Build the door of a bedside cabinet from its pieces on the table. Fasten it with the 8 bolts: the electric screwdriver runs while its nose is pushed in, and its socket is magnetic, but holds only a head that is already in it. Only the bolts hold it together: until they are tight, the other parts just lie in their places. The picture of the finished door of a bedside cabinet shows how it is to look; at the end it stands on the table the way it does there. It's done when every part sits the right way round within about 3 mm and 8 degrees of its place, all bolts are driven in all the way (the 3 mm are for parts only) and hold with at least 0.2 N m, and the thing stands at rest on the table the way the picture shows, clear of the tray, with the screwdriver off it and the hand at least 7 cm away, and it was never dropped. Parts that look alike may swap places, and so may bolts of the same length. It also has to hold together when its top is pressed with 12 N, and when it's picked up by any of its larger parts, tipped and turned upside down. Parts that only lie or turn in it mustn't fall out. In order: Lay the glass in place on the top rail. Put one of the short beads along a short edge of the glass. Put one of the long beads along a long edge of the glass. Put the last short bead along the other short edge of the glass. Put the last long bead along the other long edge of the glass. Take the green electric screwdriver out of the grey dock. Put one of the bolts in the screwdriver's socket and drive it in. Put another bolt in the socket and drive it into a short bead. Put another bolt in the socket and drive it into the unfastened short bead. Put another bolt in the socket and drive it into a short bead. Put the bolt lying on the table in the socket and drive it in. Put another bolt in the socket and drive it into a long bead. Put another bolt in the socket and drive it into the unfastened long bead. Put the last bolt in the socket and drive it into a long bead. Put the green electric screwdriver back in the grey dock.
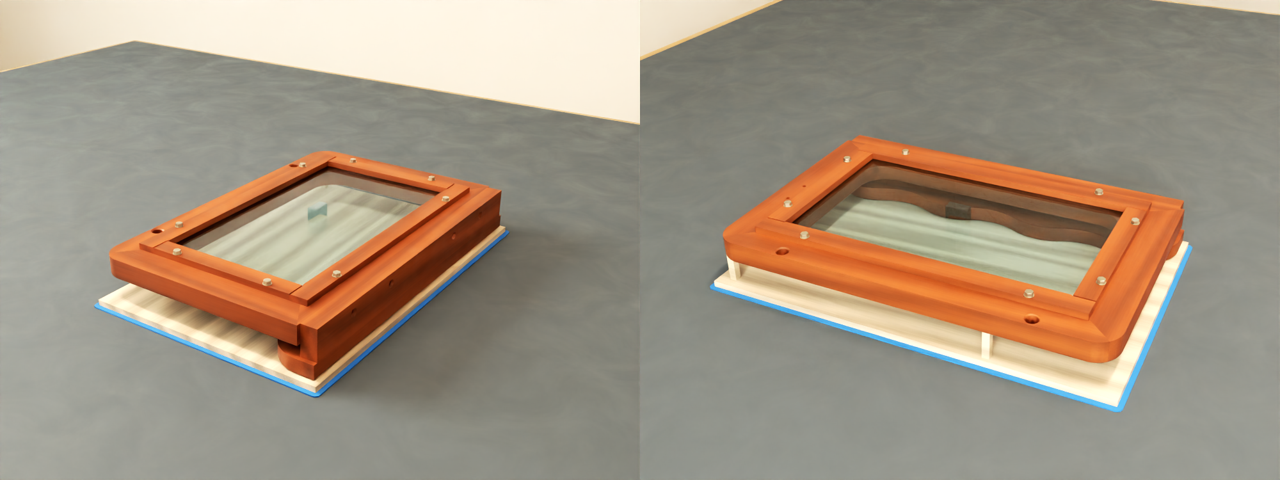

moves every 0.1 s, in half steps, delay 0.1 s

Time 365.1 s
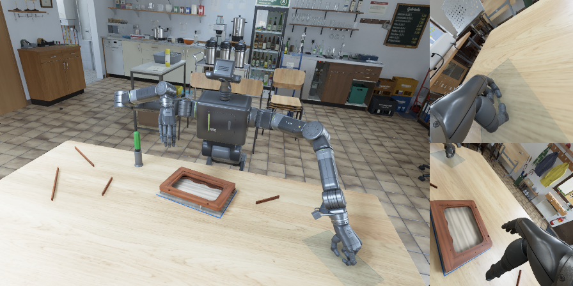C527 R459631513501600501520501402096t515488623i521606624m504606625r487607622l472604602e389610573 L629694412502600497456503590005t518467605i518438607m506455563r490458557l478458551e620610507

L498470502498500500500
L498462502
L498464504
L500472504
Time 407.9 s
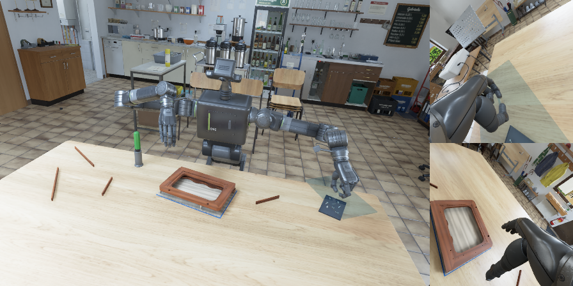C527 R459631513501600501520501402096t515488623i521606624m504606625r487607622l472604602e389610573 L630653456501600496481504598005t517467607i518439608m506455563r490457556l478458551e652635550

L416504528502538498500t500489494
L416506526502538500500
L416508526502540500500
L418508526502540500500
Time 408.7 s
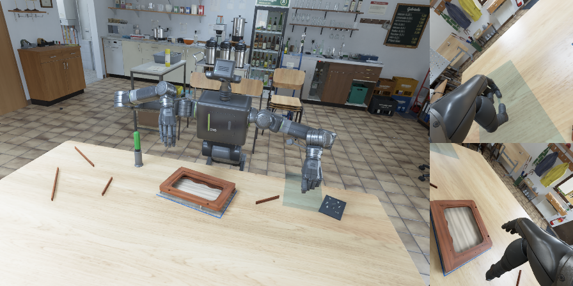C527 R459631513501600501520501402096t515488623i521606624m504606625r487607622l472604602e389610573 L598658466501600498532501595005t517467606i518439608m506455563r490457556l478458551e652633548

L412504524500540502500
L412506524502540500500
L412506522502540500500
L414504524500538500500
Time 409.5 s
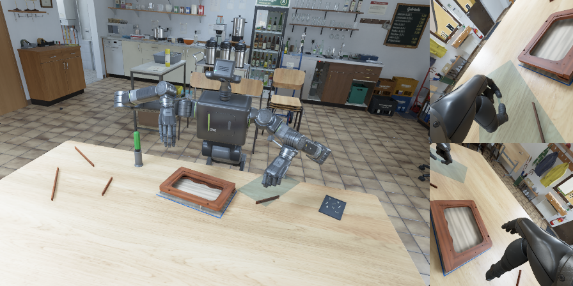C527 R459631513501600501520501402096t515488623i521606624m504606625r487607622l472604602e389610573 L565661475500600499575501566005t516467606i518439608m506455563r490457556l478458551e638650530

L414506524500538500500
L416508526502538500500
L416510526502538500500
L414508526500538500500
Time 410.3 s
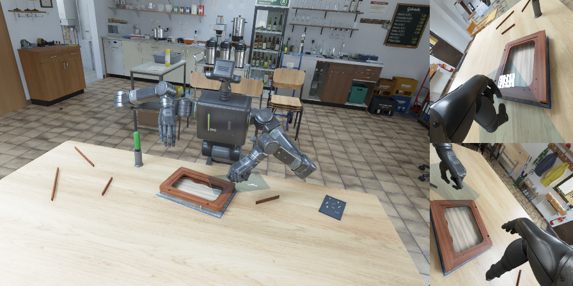C527 R458631513501600501520501402096t515488623i521606624m504606625r487607622l472604602e389610573 L532665484501600500598499520005t516467606i518439608m506455563r490457556l478458551e614657511

L414506526500538500500
L414508526500538500500
L418508526500538500500
L418508524500538500500
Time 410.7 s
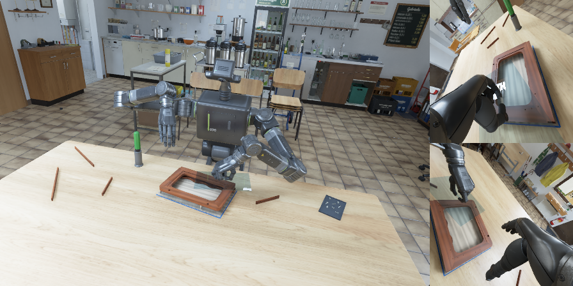C527 R458631513501600501520501402096t515488623i521606624m504606625r487607622l472604602e389610573 L516668488501600500600499494005t516467606i518439608m506455563r490457556l478458551e599659505

L418508522498540500500
L420512523498538500500
L424518523500536500500
L438526520500530500500
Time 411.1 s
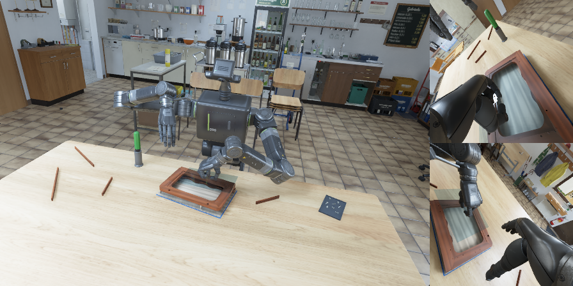C527 R458631513501600501520501402096t515488623i521606624m504606625r487607622l472604602e389610573 L500670492502600499595498469005t516467606i518439608m506455563r490457556l478458551e583659501

L459528513500520502500
L479528509500510502500
L496522504500504502500
L502516502
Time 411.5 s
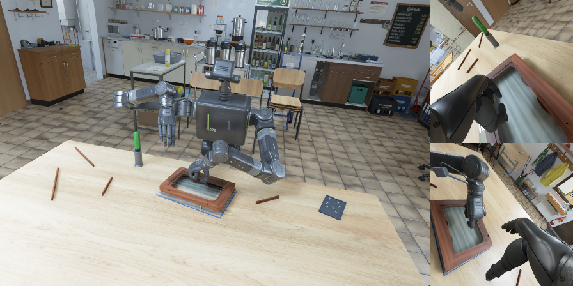C527 R458631513501600501520501402096t515488623i521606624m504606625r487607622l472604602e389610573 L492676495502600499590498457005t516467606i518439608m506455563r490457556l478458551e578661502

L502508500
L502504502t502489494
hold
hold
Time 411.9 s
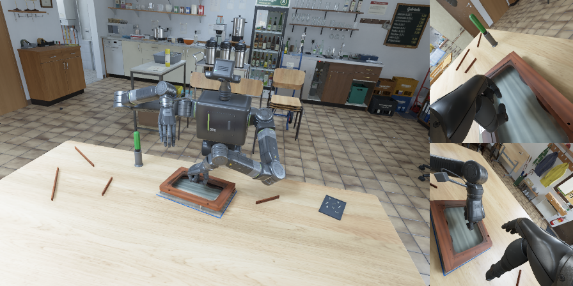C527 R458631513501600501521501402096t515488623i521606624m504606625r487607622l472604602e389610573 L492679495501600499590499457005t517467606i518439608m506455563r490457556l478458551e578662502

hold
hold
L502496500
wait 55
Lt500489494
hold
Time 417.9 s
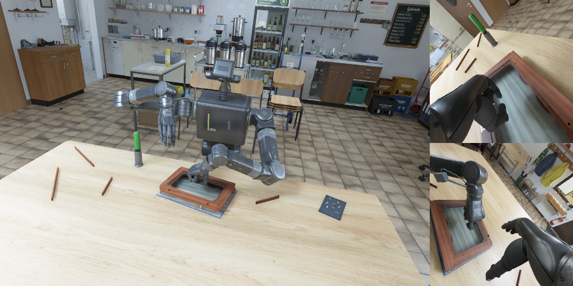C527 R458631513501600501520501402096t515488623i521606624m504606625r487607622l472604602e389610573 L492679495501600499590499457005t517467607i518439608m506455563r490457556l478458551e578662502

hold
Lt501489494i502511494
hold
hold
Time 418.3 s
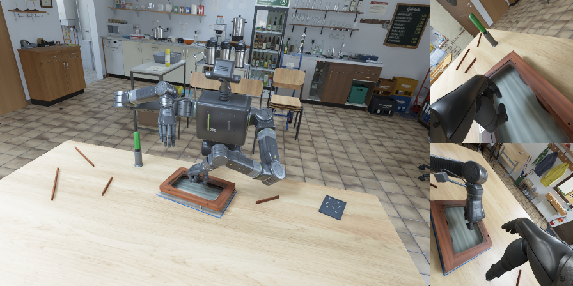C527 R458631513501600501520501402096t515488623i521606624m504606625r487607622l472604602e389610573 L492679495501600499590499457005t516467606i518439608m506455563r490457556l478458551e578662502

hold
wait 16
Lt502489494
hold
hold
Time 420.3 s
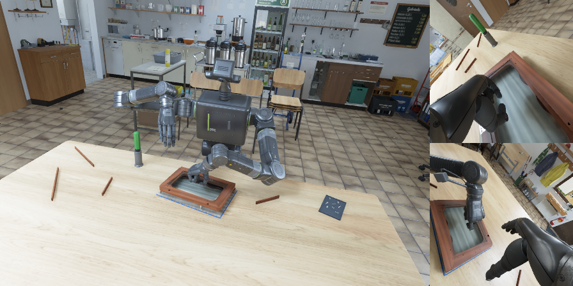C527 R458631513501600501520501402096t515488623i521606624m504606625r487607622l472604602e389610573 L492679495501600499590499457005t517467607i518439608m506455563r490457556l478458551e578662502

hold
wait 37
L502498500500500498500
L502502500502500498500
L504504500
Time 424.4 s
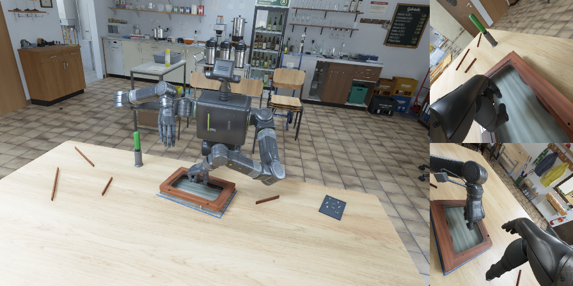C527 R458631513501600501520501402096t515488623i521606624m504606625r487607622l472604602e389610573 L493679495502600499590498457005t517467607i518439608m506455563r490457556l478458551e578662502

L504504500
L504502500502500500500
L502504502
L502504504
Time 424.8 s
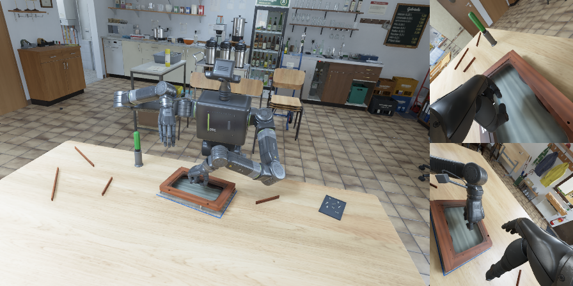C527 R458631513501600501520501402096t515488623i521606624m504606625r487607622l472604602e389610573 L493681494502600501590498457005t517467607i518439608m506455563r490457556l478458551e578662503

L504502506502500500500
L505500508
L505500510t500489494
L503498510
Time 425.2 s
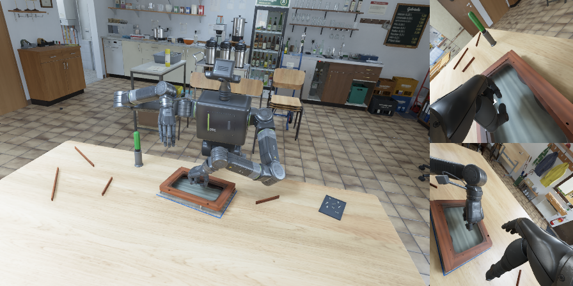C527 R458631513501600501520501402096t515488623i521606624m504606625r487607622l472604602e389610573 L493682496502600502590499457005t517467607i518439608m506455563r490457556l478458551e579663503

L501498510502500500500
L497496508
L495496508
L496496506
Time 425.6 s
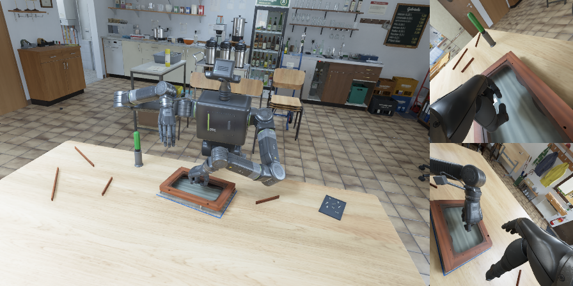C527 R458631513501600501520501402096t515488623i521606624m504606625r487607622l472604602e389610573 L493682497502600503590499457005t517467607i518439608m506455563r490457556l478458551e578664504

L498498504502500500500
L500500504504498500500
L500500504506496502500i502510494
L502500502
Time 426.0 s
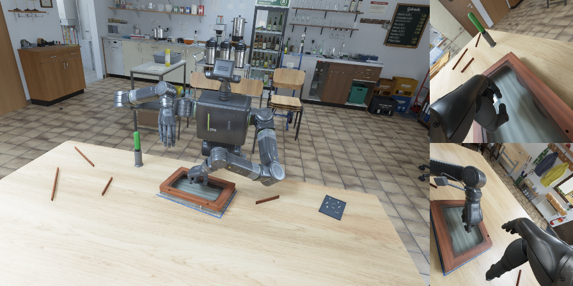C527 R458631513501600501521501402096t515488623i521606624m504606625r487607622l472604602e389610573 L492682497502600505591500458005t517468607i518439608m506455563r490457556l478458551e578664504

L502502502504498500500
L502502500
L502502500502500500500
hold
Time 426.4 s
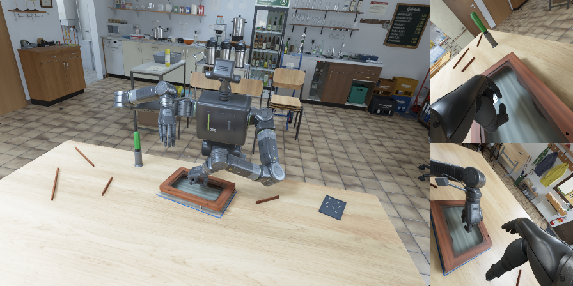C527 R458631513501600501520501402096t515488623i521606624m504606625r487607622l472604602e389610573 L492683497502600507591501459005t517468606i518439608m506455563r490457556l478458551e578665504

hold
hold
hold
hold
hold
hold
hold
hold
hold
hold
hold
hold
hold
hold
hold
hold
hold
hold
hold
hold
Li502510495
hold
hold
hold
hold
hold
hold
hold
hold
hold
hold
hold
hold
hold
hold
hold
hold
hold
hold
hold
hold
hold
hold
hold
hold
hold
hold
hold
hold
hold
hold
hold
Lt501489494
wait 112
Li501509496
L504502500t501495497i501504498
Lt500501500i501500500
L502502500i500499500
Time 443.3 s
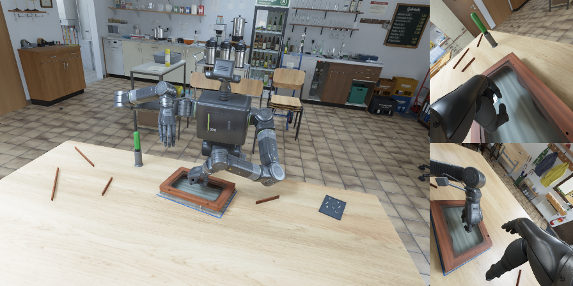C527 R458631513501600501520501402096t515488623i521606624m504606625r487607622l472604602e389610573 L492683497501600507591502459006t517467606i518439608m506455563r490457556l478458551e579665504

L502500502t500503501i500498500
Lt500503501i499498500
Lt500504500i500497500
hold
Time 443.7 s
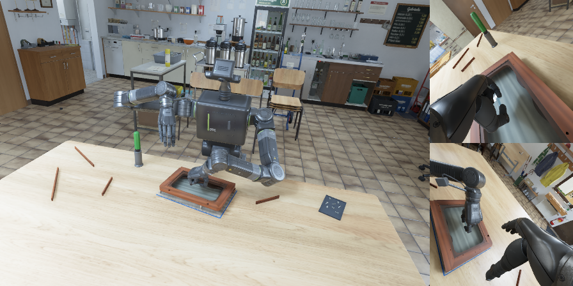C527 R458631513501600501520501402096t515488623i521606624m504606625r487607622l472604602e389610573 L492683497501600507591502459010t517470607i518436608m506455563r490457556l478458551e578665504

Lt500501500i500499500
Lt499504500i499495500m500501503r500502502l500501502
Lm500501507r500503504l501503503
Lt499504500m500502507r500502507l501502505
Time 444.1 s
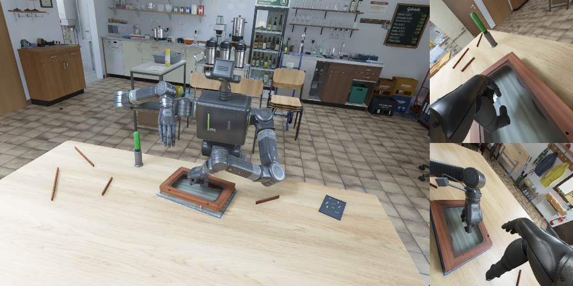C527 R458631513501600501520501402096t515488623i521606624m504606625r487607622l472604602e389610573 L492683497501600507591502459015t517474606i518433608m506456564r490458557l478459552e579665504

L502496500m500500506r500501504l500501503
L502486500m500500505l500500502
L502470500r500500502l500500502
L509456491502494500500
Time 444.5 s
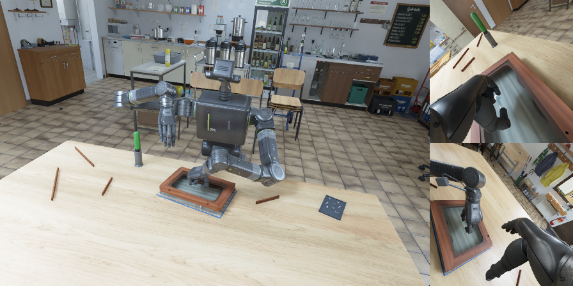C527 R458631513501600501520501402096t515488623i521606624m504606625r487607622l472604602e389610573 L492682497501600507591502459018t516477606i517430608m506457573r490460562l478461556e578664504

L518448475502486498500r500500502
L533458454504476496500r500500502l500500502
L542476439506470496500r500500502
L551496429508464497500
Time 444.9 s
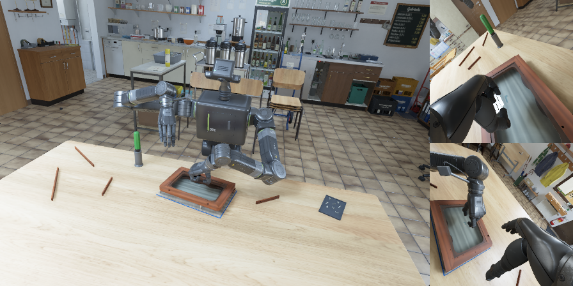C527 R458631513501600501520501402096t515488623i521606624m504606625r487607622l472604602e389610573 L497674490502599510596501471018t516477606i517430608m506457574r490460565l478461559e581660502

L549506429508464497500r500500501
L547510435508466497500
L544508439508468499500
L537506452506474498500
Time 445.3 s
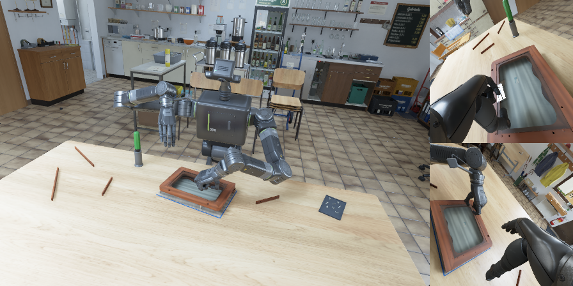C527 R458631513501600501520501402096t515488623i521606624m504606625r487607622l472604602e389610573 L505675478501599516600500492018t516477606i517430608m506457574r490460566l478461559e588659502

L529504464504480498500
L517502479
L509500491500494500500
hold
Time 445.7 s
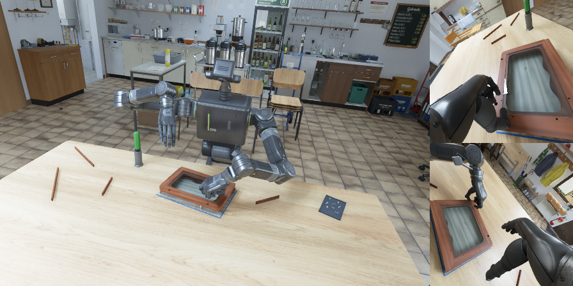C527 R458631513501600501520501402096t515488623i521606624m504606625r487607622l472604602e389610573 L510676472500598519600500504018t516477606i517430608m506457574r490460566l478461559e590659503

L502498502
hold
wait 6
R502494502 L502494502
R502482504 L502482502e496484504
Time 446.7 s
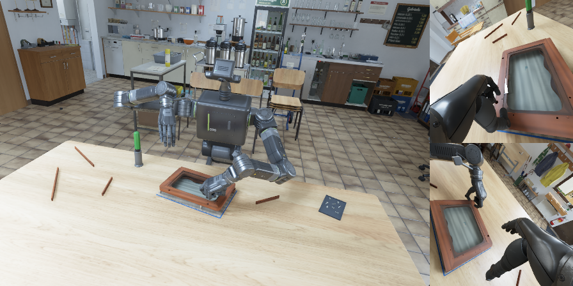C527 R458631513501600501520501402096t515488623i521606624m504606625r487607622l472604602e389610573 L510676472500598518600500504018t516477606i517430608m506457574r490460566l478461559e590659503

R504464504498500500500e507492492 L502464502498500500500e493466510
R504448506 L502448504e489448515
R504442504 L502440504e489438519
R502432502 L502432502e487428521
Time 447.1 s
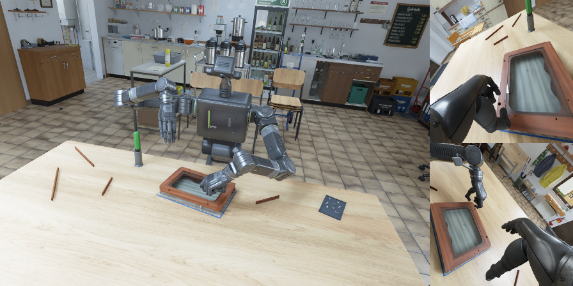C527 R458624514501600500520500402096t515488623i521606624m504606625r487607622l472604602e390605573 L510669472500598518600500504018t516477606i517430608m506457574r490460566l478461559e589650505

R502428500 L502428500e485420521
R500424500 L502426500e484414525
R502426500e514456495 L502426500e482412529
R502430500e515460493 L502430502e480414531
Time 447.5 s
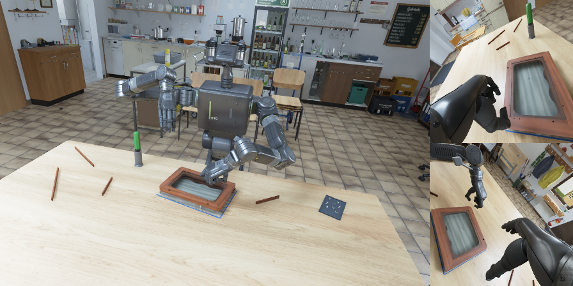C527 R458610514501600500520500402096t515488623i521606624m504606625r487607622l472604602e392593574 L510655472500598518600499504018t516477606i517430608m506457574r490460566l478461559e587636506

R502438500e514462495 L502438502e478420535
R500446500e510460501 L502450502e478430535
R502460500 L502462502e478442535
R502476500e508484499 L502476500e480458531
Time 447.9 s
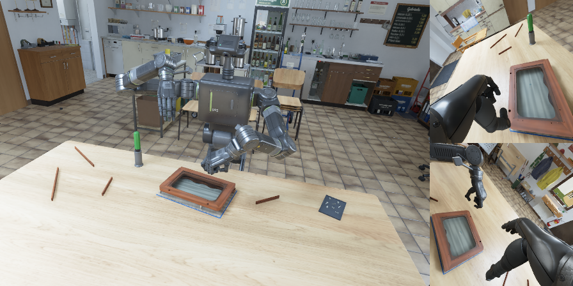C527 R458598514501600500521500402096t515488623i521606624m504606625r487607622l472604602e394586573 L510644472500598518600499504018t516477606i517430608m506457574r490460566l478461559e585626508

R502490500502500500500 Le482476525
Re506508494 L502498500500500500500
hold
hold
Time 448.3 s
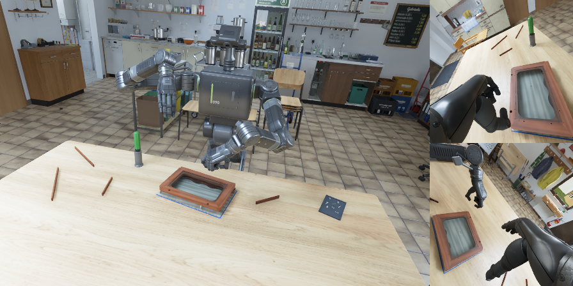C527 R458597513501600501520501402096t515488623i521606624m504606625r487607622l472604602e395586573 L510642472500598518600499504018t516477606i517430608m506457574r490460566l478461559e583622512

L502496502
hold
hold
hold
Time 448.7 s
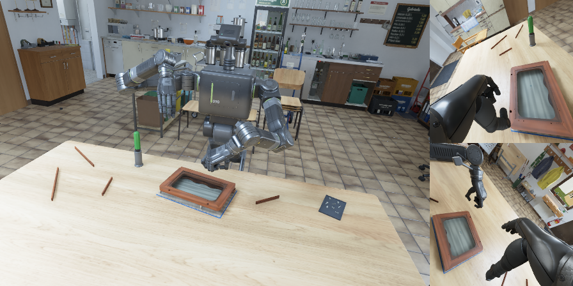C527 R458597513501600501521501402096t515488623i521606624m504606625r487607622l472604602e395586573 L510642472500598518600499504018t516477606i517430608m506457574r490460566l478461559e583623512

hold
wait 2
B500496500
B500489500
B500481500
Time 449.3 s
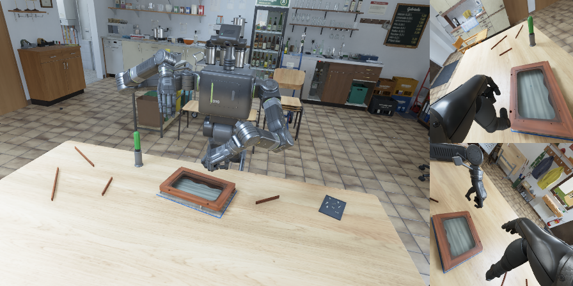C527 R458597514501600501521501402096t515488623i521606624m504606625r487607622l472604602e393586573 L509642472500598518600500504018t516477606i517430608m506457574r490460566l478461559e581623512

L494496504500500500500 B500474499
B501467499
B501461499
B501455500
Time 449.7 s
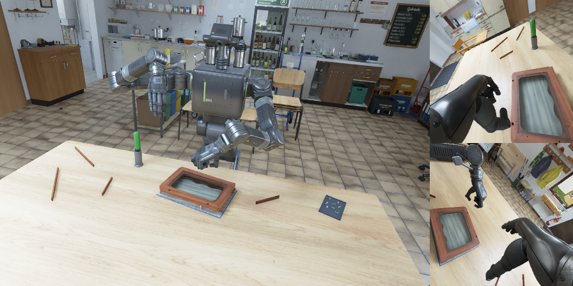C527 R444597517501600501520501402096t515488623i521606624m504606625r487607622l472604602e380586576 L495642475500598518600500504018t516477606i517430608m506457574r490460566l478461559e568623515

B500450500
B500446499
B500442499
B501437499
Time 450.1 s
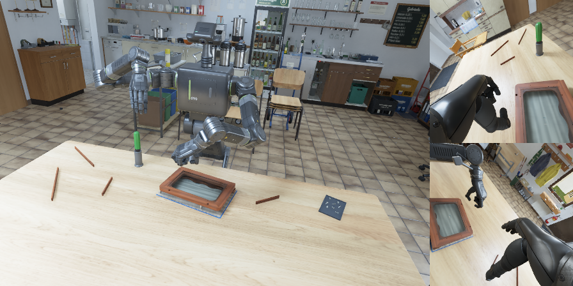C527 R419597522501600501520501402096t515488623i521606624m504606625r487607622l472604602e358586581 L470642480500598518600500503018t516477606i517430608m506457574r490460566l478461559e546623519

B501436499
B501434498
B501433499
B500433499
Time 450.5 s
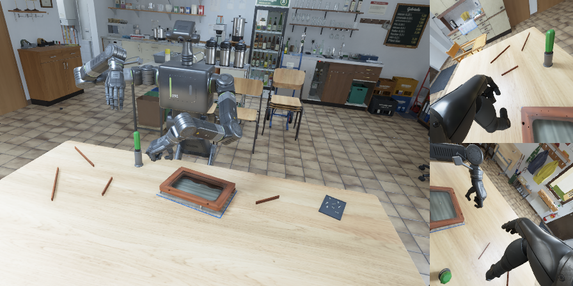C527 R394597528501600501520501402096t515488623i521606624m504606625r487607622l472604602e331586587 L445642485500598518600499503018t516477606i517430608m506457574r490460566l478461559e519623525

B500433499
B501436499
B501438499
B500441499
